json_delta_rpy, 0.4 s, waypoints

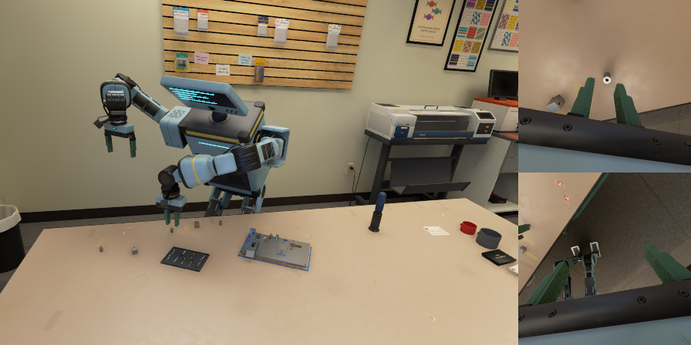R 415 -311 288, 0 0 -100, 0 -100 0, 110. L 464 -35 48, -1 0 -100, 10 -99 0, 30. Base. Camera 1358 619 731, -88 -29 -38, -34 94 7

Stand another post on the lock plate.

{"right": {"position": {"x": 0.0, "y": 0.3, "z": 3.4}, "rotation": {"roll": 0.1, "pitch": -0.3, "yaw": 0.0}}, "left": {"position": {"x": 3.9, "y": -3.0, "z": -3.0}, "rotation": {"roll": -0.2, "pitch": -0.5, "yaw": 0.0}}, "base": {"forward": 0.2, "left": -0.1, "turn_left": 0.0}}
